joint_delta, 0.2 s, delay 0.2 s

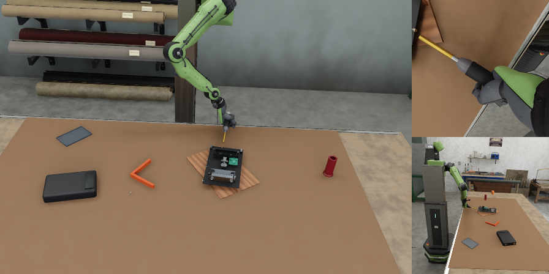R joints -54 32 102 -14 -136, 191 -361 809, 94 -14 -32, -30 15 -94, 0, tips 35 64 103, 20 38 68, 5 37 67, -9 34 61. Torso joints 837. Base. Camera 37 -2014 1953, -1 80 -60, 100 4 4

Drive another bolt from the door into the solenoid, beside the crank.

R511499469514495500t499501500i500507490m501509491r499509490 B500500500
